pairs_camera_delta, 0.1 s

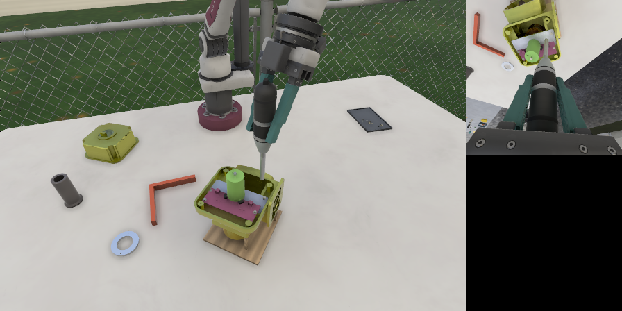R 49 -44 443, -28 87 40, 66 48 -58, 35. Camera 561, -4 -76 -65

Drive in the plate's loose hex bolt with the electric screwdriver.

position x=+6 y=+14 z=+1 rotation rx=-0.5 ry=-0.6 rz=-0.9 grip=-10
